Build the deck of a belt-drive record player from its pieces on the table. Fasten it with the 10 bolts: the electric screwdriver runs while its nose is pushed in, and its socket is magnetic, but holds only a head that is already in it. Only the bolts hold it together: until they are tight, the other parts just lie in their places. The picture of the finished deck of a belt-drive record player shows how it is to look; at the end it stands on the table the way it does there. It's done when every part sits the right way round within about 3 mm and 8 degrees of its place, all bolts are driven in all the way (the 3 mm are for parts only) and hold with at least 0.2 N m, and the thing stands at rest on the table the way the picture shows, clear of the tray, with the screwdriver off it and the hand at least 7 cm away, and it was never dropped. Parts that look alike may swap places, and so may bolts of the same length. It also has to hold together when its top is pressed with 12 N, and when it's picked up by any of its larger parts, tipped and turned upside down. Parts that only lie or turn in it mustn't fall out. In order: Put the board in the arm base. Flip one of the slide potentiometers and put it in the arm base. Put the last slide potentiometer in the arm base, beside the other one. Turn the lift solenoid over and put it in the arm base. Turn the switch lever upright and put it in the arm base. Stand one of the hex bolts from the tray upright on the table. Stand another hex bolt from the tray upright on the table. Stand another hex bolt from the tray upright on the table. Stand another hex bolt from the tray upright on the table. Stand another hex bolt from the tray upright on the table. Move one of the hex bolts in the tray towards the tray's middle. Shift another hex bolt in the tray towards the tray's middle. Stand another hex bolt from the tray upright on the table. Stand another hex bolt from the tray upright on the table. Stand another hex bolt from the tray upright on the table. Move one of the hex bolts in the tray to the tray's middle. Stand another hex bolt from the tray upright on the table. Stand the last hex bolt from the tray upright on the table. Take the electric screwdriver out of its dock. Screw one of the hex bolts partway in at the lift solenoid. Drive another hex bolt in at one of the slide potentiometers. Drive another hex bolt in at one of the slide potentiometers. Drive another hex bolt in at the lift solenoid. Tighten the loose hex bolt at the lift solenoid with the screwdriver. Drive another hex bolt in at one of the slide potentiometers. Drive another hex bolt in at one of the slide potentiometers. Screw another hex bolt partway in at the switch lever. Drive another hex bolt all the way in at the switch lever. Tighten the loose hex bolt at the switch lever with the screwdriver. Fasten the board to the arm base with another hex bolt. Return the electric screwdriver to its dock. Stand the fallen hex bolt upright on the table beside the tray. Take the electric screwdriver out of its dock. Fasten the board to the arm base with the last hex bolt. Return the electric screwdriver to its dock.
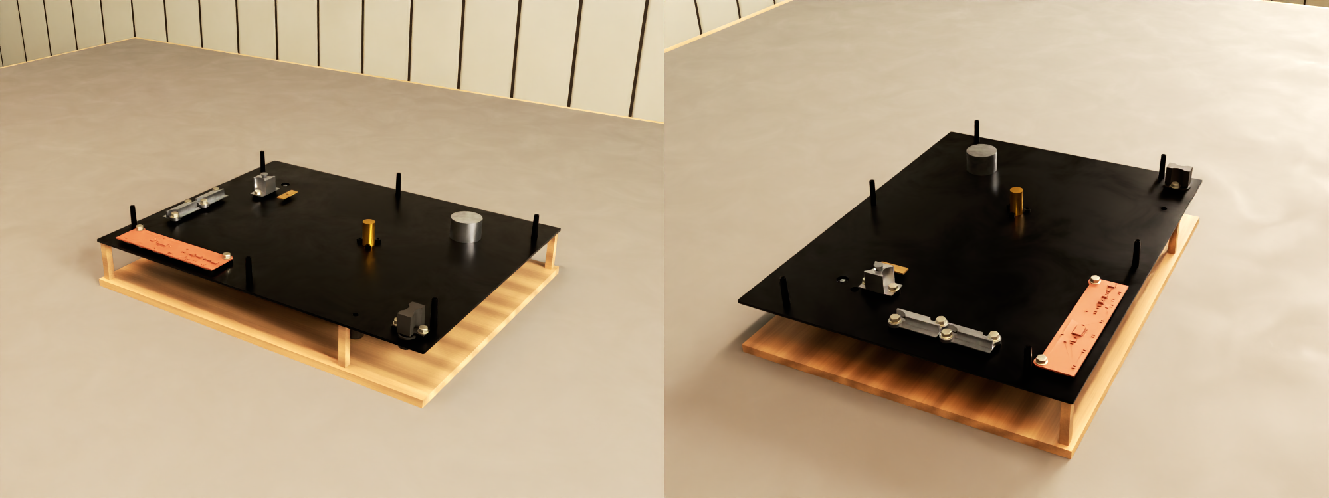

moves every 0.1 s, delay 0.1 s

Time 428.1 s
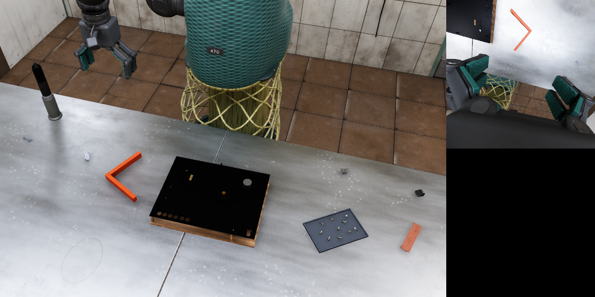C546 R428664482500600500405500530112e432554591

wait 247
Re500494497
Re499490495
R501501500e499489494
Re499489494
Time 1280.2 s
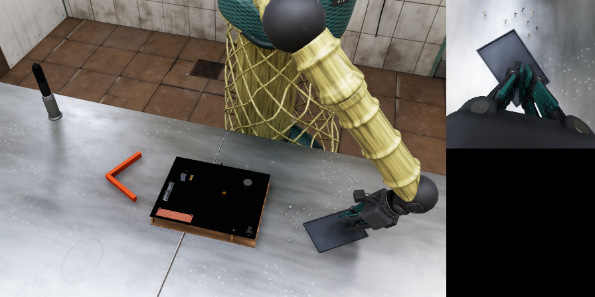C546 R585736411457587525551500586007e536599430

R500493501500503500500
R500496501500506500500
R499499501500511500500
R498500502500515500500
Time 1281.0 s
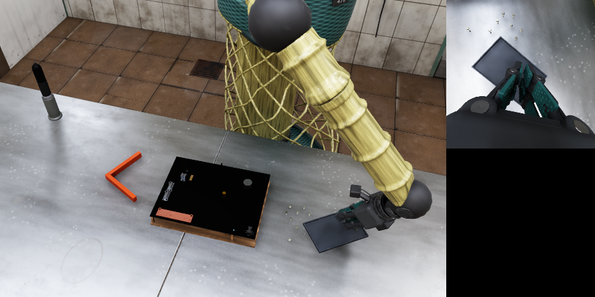C546 R584734412467587537575500566007e529598429

R497500502500518500500
R497500502500518500500
R497500502500518500500
R497500503500518500500
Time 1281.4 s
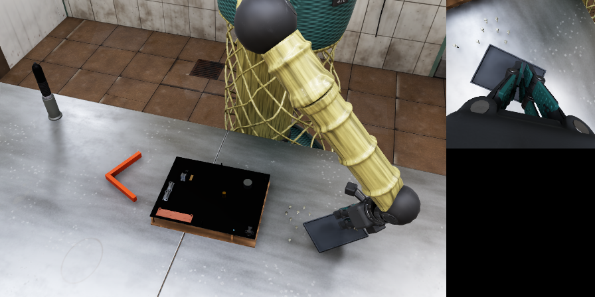C546 R582734412478587545590500544007e522599429

R497500503500518500500
R497500502500518500500
R497500502500518500500
R496499502500518499500
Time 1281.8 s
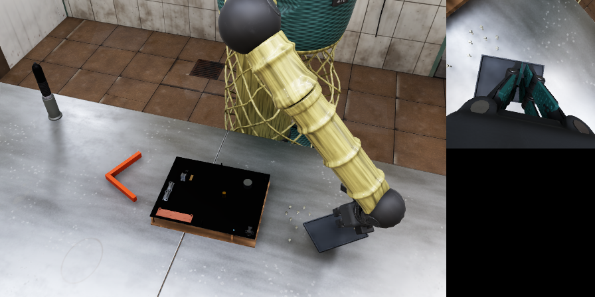C546 R581734413490587549598501518007e515600430

R497499502500518499500
R497499501500517500500e485497503
R498500501501514500500
R499500501500511500500
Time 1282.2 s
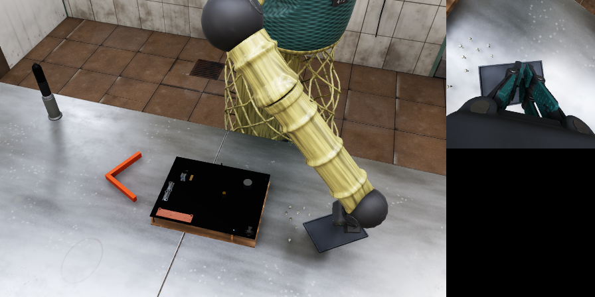C546 R580734414503587550600500493007e508599431

R499500501500508500500
R499499501500506500500
hold
hold
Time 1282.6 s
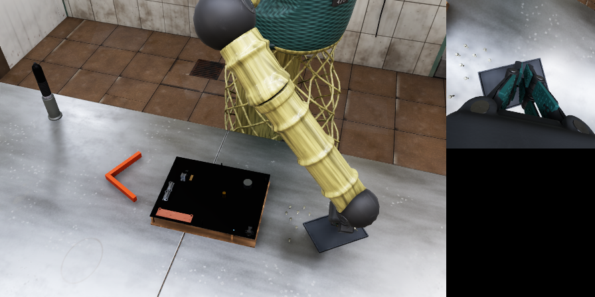C546 R579734414509586549598500482007e504599432

hold
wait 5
R500502501
R499504501500501500500
R500505500
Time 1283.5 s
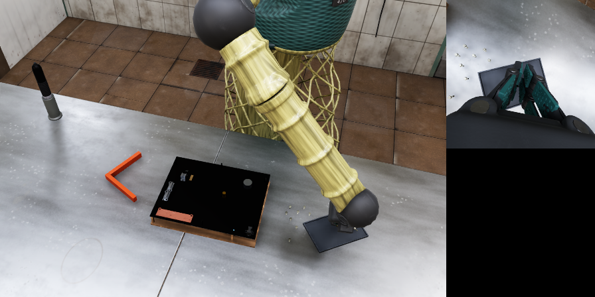C546 R579735414509586549598500482007e504599432

R500505500
R501505500
R500504500
R500503500
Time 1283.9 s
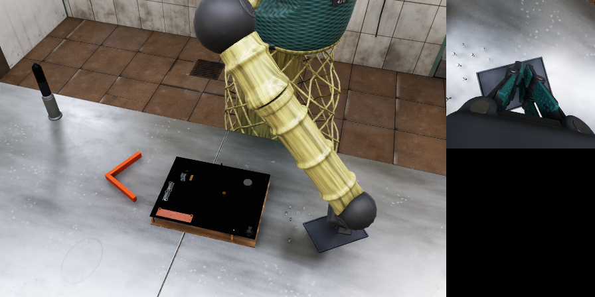C546 R579737414510586549598500481007e504601431

R500503500
R501502500
R501502500
hold
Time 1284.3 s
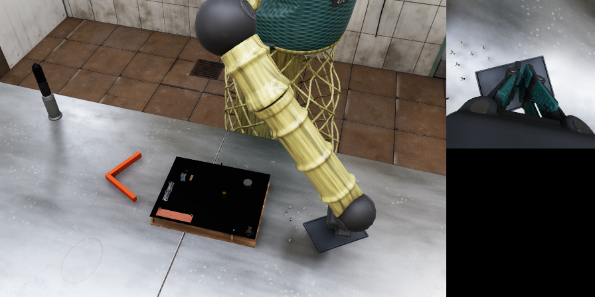C546 R579738414510586549598500481007e504602431

R500502501
R500502501
R500502500
R500499500
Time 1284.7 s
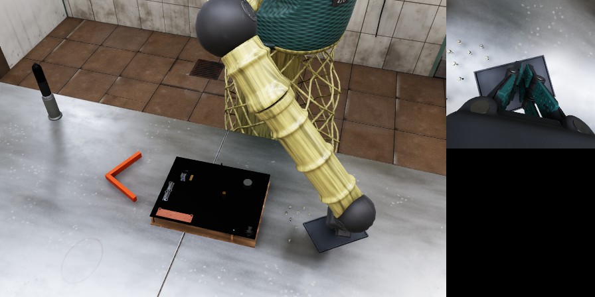C546 R579739414510586549598500481007e505602431

hold
hold
hold
hold
hold
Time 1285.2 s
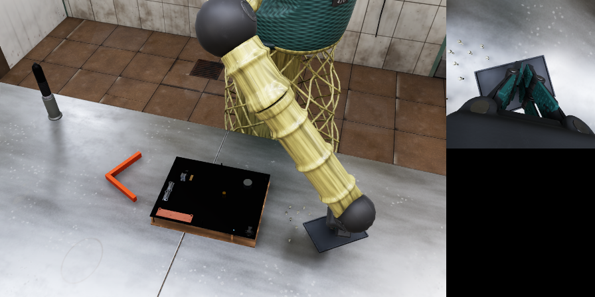C546 R579739414510586549598500481007e504602431

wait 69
R501500501500500500504
hold
R500499500
R500499500
hold
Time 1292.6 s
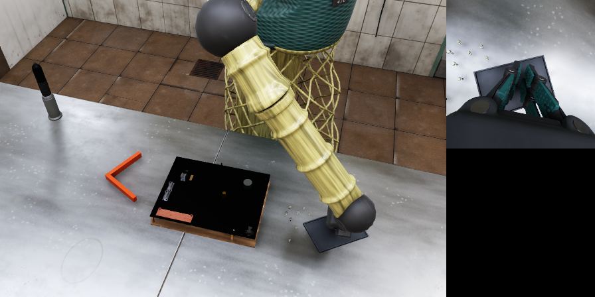C546 R579739414510586549598500481011e504602431

R501498501
R500495501
R500490500
R500486501500500500505
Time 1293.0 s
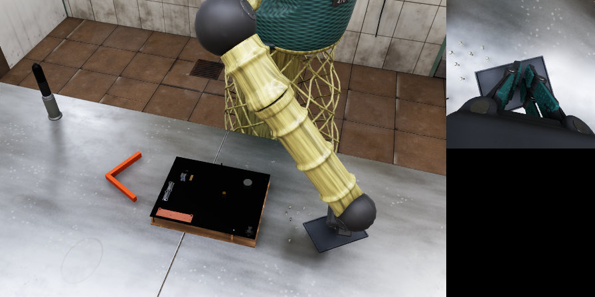C546 R579738414510586549598500481011e504601431

R500487501499499498500
R501490501498497494500
R502493501497495490500
R503495500495494487500
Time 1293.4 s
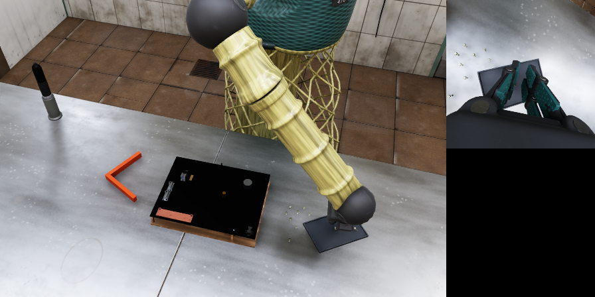C546 R580733414513587548598494484016e500599433

R503496501494494484500
R503496501493494483504
R503496501492494484500
R504497500492494484500
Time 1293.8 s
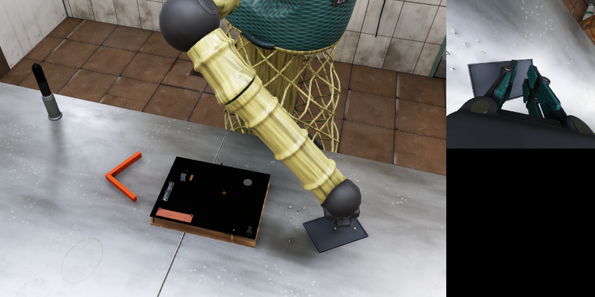C546 R581731414529586541595471495020e487602436

R504497501491494484503
R504497501490495484506
R504497501489496485500
R503499500488496485503
